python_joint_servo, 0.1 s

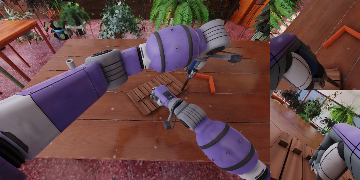R joints 59 34 -55 109 19 -28 24, 521 32 27, 39 38 -84, 59 59 54, 0, tips 21 44 81, 18 47 124, 6 44 74, -10 40 66. L joints 105 -1 -70 72 37 -83 55, 617 -117 147, 0 2 -100, -99 16 0, 27, tips 16 -26 124, 21 -68 125, 5 -67 124, -12 -64 122. Torso joints 359. Base. Head 17 50. Camera 180 23 474, 61 19 -77, 29 -96 0
right.servo_j([1.021, 0.585, -0.964, 1.897, 0.326, -0.490, 0.416])
right.gripper.move(0.000)
right.move_thumb(0.021, 0.044, 0.081)
right.move_index(0.018, 0.047, 0.124)
right.move_middle(0.006, 0.044, 0.074)
right.move_ring(-0.010, 0.040, 0.066)
left.servo_j([1.840, -0.014, -1.217, 1.251, 0.640, -1.456, 0.964])
left.gripper.move(0.027)
left.move_thumb(0.016, -0.026, 0.124)
left.move_index(0.021, -0.068, 0.125)
left.move_middle(0.005, -0.067, 0.124)
left.move_ring(-0.012, -0.064, 0.122)
torso.move(0.359)
base.move(0.000, 0.000, 0.000)
head.move(0.298, 0.874)

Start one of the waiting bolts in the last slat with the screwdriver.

right.move_index(0.017, 0.048, 0.125)
right.move_ring(-0.010, 0.041, 0.066)
left.servo_j([1.842, -0.015, -1.216, 1.252, 0.641, -1.460, 0.964])
left.gripper.move(0.012)
left.move_thumb(0.020, -0.059, 0.111)
left.move_index(0.020, -0.046, 0.117)
left.move_middle(0.005, -0.058, 0.120)
